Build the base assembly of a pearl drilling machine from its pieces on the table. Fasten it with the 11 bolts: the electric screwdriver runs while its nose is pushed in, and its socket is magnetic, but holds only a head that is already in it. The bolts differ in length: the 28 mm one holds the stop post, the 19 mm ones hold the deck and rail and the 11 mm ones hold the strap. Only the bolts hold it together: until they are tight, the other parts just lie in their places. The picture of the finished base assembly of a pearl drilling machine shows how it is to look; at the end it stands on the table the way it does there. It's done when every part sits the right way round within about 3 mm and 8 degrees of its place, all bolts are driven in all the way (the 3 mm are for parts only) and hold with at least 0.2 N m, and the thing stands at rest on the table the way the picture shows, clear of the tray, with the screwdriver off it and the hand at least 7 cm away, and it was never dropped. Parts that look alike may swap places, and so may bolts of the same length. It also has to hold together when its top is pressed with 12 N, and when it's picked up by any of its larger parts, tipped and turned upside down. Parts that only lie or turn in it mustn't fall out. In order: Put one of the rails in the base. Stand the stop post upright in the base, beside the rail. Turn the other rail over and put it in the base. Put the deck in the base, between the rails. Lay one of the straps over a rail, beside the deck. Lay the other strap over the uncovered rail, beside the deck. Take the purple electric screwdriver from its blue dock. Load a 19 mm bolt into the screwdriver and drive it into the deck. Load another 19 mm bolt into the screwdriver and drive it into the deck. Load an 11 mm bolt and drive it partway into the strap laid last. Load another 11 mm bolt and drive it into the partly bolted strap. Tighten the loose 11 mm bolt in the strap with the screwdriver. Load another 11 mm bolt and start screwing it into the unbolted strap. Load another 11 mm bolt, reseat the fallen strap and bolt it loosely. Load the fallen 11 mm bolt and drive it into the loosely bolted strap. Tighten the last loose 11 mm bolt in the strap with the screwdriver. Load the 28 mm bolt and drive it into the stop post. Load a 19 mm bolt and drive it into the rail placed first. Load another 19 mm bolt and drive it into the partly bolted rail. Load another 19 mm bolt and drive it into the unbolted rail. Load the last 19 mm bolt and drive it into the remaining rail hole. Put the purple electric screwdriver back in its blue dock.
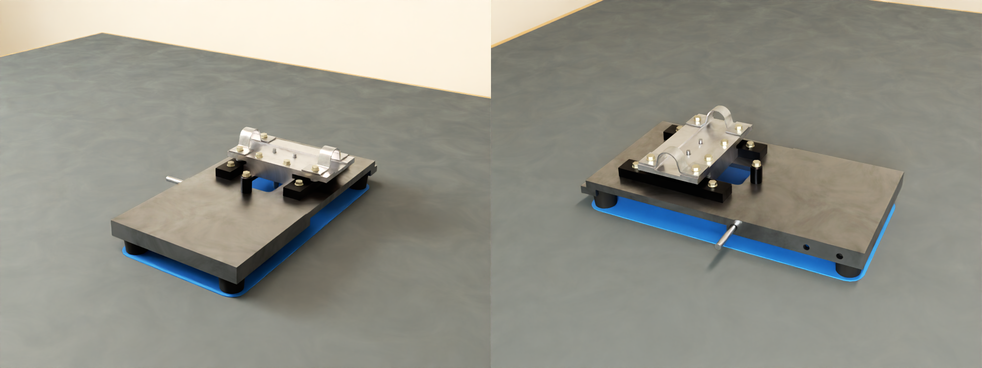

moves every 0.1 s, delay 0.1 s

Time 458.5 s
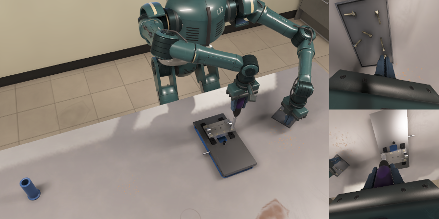C549 R573727445500600500406500465035e501657454 L643776464499600500542500409003e660707536

hold
hold
hold
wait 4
R500503501
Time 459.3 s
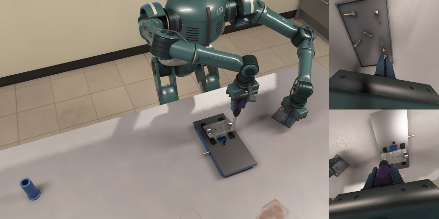C549 R573727445500600500406500465035e501657454 L643776464499600500542500409003e660707536

R499504501
R500504501
R501504501
R501504500
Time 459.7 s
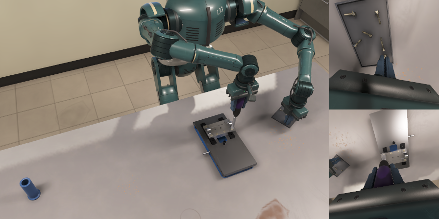C549 R573728445500600499406500465035e501657454 L643776464499600500542500409003e660707536

R500503499
hold
R498503499
hold
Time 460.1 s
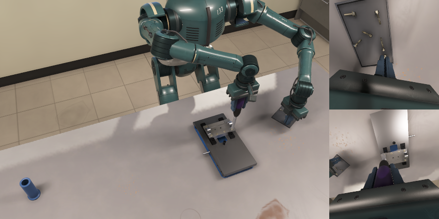C549 R574728445500600500406500465035e501657454 L643776464499600500542500409003e660707536

R498503500
R498503501
hold
R500504502
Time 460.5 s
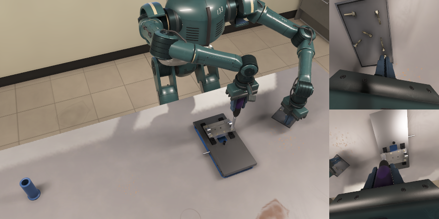C549 R573728445501600499406500465035e500657454 L643776464499600500542500409003e660707536

hold
hold
R500503499
hold
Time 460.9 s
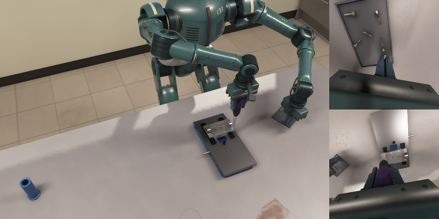C549 R573728446500600499406500465035e501657454 L643776464499600500542500409003e660707536

hold
hold
hold
hold
hold
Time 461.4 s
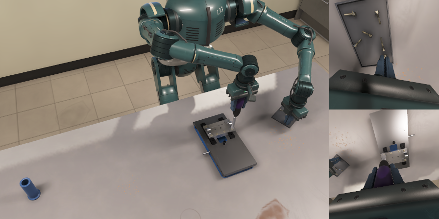C549 R573728445500600500406500465035e501657454 L643776464499600500542500409003e660707536

hold
R499504500
R500505500
R501504500
hold
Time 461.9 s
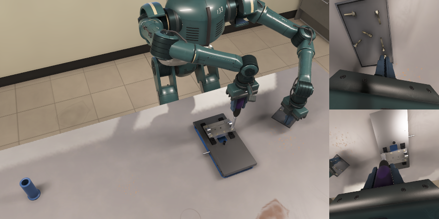C549 R574728445500600499406500465035e501657454 L643776464499600500542500409003e660707536

R500504499
R499504498
R497504499
hold
